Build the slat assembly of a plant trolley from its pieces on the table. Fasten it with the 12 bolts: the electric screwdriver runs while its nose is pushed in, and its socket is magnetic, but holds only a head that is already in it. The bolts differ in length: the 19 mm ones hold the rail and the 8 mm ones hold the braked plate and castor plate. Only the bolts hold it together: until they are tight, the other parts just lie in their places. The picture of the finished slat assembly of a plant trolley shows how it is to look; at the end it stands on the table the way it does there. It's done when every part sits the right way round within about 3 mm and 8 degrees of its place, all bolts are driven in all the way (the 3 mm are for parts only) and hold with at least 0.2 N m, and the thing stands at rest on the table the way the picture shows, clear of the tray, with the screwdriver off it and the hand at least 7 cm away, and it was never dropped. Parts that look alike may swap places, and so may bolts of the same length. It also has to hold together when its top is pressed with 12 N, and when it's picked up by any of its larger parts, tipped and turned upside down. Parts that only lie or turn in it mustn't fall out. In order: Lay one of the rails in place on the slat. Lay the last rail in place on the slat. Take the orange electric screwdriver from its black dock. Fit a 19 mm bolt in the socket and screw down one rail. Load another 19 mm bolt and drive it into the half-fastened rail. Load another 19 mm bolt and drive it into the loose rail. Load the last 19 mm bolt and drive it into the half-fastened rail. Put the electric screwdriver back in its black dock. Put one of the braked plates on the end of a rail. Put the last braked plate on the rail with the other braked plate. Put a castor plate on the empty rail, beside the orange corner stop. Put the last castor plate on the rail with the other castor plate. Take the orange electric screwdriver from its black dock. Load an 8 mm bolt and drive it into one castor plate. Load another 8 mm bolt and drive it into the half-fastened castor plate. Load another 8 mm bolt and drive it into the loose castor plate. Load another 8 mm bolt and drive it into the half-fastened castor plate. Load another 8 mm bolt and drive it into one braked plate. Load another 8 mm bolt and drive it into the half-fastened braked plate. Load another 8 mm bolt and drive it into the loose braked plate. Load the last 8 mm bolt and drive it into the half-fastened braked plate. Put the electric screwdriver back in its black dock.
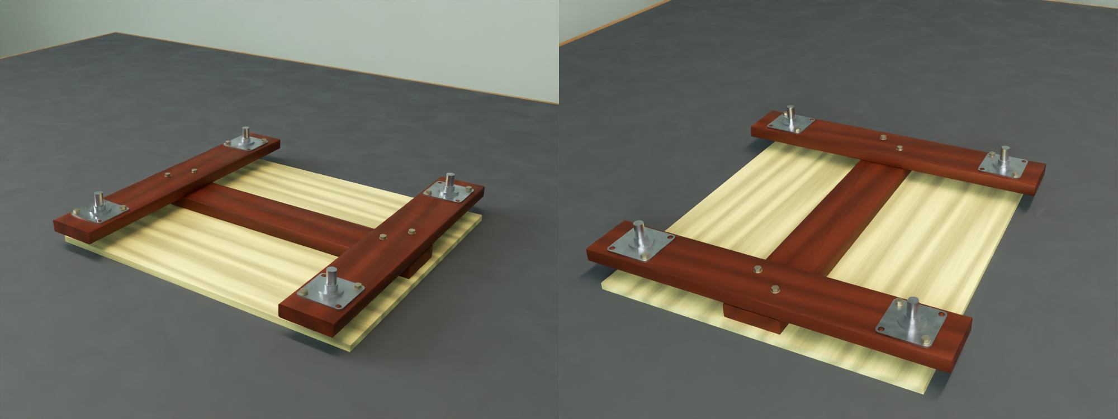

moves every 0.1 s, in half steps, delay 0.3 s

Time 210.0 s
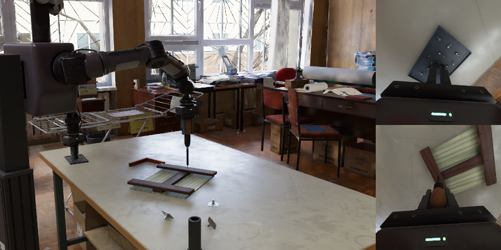C512 R498609722501600500429501430035e465514657 L346659787500600500447500415009e296534774

R496496501
R494496497
hold
R499496493
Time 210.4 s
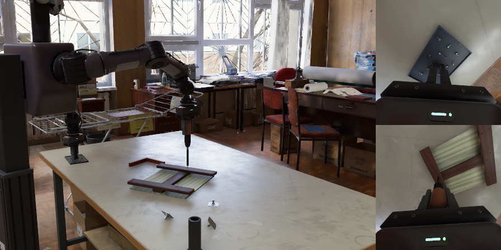C512 R498609722501600500429500430035e465515658 L346659787500600500447500415009e296534774

R501496493
R503498497
R503498500
R499498501
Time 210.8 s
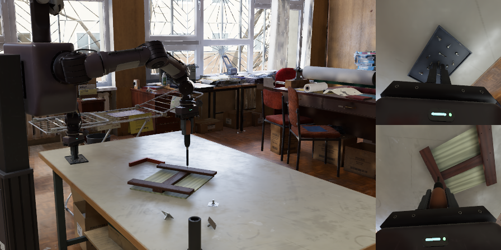C512 R498609721501600500429501430035e465514657 L346659787500600500447500415009e296534774

R494496500
R494496497
R496496493
R499498493
